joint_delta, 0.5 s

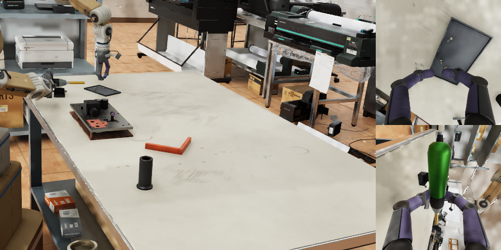R joints 42 18 -81 85 -18 18 34, 302 123 858, -6 99 -16, -5 15 99, 21, tips 0 -21 145, 0 17 145. L joints 96 36 -126 65 -62 10 -161, 470 427 807, 3 10 -99, -23 -97 -11, 13, tips 0 15 130, 0 -15 131. Torso joints 483. Base. Camera 833 -2003 1457, 2 94 -33, 100 1 8

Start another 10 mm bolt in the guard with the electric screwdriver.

R494493495488504507490485t500527487i500464480 L493510501512507490506499t500500500i500499500 B500500500
